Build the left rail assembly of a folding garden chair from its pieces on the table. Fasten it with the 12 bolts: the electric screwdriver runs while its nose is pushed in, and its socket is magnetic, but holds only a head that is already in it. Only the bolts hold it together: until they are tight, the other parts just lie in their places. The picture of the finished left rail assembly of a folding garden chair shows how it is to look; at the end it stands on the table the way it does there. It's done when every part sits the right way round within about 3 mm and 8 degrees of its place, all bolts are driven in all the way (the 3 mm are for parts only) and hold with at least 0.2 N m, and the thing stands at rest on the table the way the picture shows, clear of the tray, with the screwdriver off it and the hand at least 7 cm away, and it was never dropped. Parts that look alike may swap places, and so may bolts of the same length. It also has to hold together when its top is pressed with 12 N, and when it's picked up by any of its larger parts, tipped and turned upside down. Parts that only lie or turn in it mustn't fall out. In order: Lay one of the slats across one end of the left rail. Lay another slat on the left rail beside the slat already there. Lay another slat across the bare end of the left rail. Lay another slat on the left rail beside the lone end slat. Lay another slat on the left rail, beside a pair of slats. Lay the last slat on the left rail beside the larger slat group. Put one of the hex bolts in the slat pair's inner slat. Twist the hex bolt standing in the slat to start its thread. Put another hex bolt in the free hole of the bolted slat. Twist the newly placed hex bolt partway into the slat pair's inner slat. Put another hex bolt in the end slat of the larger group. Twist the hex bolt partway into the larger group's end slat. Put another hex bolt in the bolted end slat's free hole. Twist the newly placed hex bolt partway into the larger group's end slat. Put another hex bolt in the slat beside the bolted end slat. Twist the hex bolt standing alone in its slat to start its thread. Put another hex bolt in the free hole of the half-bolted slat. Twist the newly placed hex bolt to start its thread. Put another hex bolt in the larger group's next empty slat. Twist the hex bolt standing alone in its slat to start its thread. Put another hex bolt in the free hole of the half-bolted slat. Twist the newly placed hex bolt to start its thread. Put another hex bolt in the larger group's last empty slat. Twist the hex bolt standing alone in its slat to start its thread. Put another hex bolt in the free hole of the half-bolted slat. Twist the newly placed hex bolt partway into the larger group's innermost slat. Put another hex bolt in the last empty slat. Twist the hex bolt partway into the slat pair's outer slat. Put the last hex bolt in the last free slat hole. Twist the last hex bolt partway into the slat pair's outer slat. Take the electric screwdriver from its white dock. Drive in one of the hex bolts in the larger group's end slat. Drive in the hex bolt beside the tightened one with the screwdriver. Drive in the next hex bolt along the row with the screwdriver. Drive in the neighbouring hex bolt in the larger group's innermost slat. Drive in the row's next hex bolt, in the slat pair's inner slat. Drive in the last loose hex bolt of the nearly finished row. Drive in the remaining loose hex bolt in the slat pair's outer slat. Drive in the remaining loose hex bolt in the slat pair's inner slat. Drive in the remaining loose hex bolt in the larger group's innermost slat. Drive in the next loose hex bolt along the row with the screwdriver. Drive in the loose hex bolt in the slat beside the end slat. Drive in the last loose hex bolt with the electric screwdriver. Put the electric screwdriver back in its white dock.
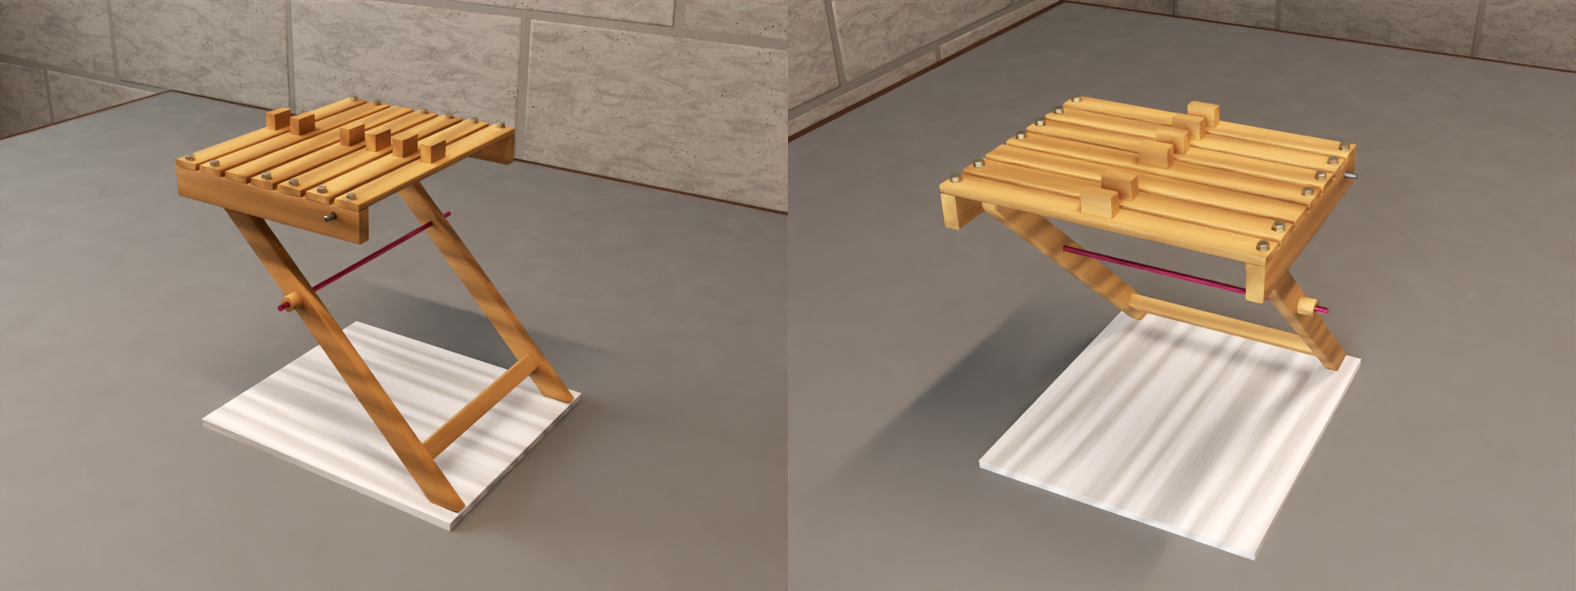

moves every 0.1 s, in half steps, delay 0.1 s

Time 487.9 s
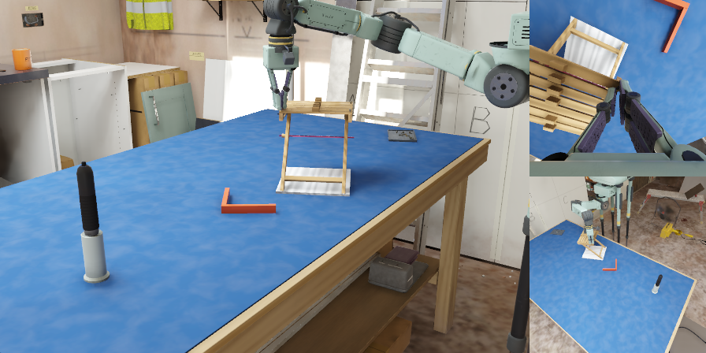C518 R510576636499600503403500475005e589536674

hold
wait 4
R498502500
hold
R498504502
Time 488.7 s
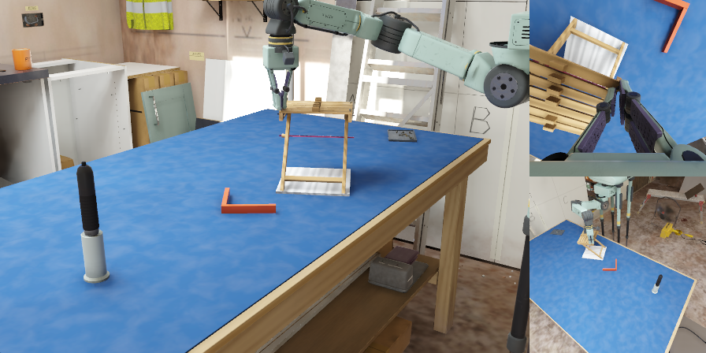C518 R510576636499600503403500475005e589536674

R500504502
R502504500
hold
R502506498
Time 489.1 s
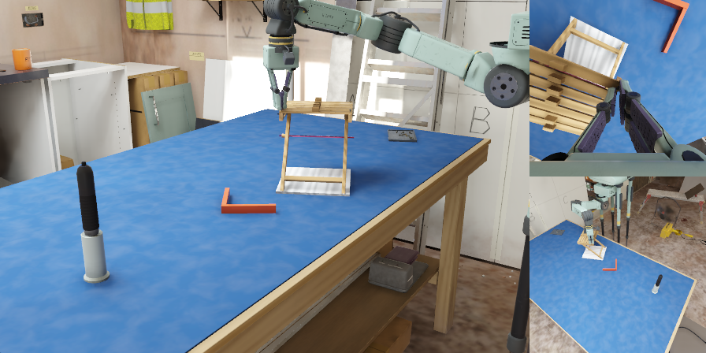C518 R510576636499600503403499475005e589536675

R500504496
R498504496
R496504498
R496504500
